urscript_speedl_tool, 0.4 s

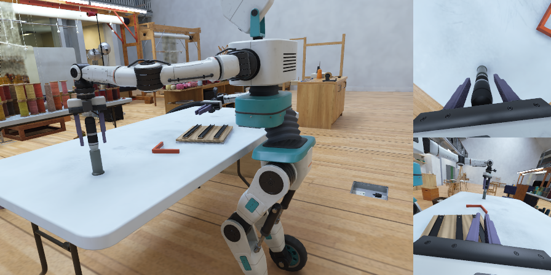R -60 284 1591, -53 15 -83, -84 0 54, 13. L -450 276 1032, 0 100 -1, 93 0 38, 69. Base. Camera 409, -1 26 96, 100 5 0

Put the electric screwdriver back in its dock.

speedl(in_tool([0.000, 0.000, 0.000, 0.00, 0.00, 0.00]), a=5) # right
rq_move(230) # right
speedl(in_tool([-0.001, 0.000, -0.006, 0.00, 0.00, 0.00]), a=5) # left
rq_move(115) # left
set_base([0.000, 0.000, 0.000])
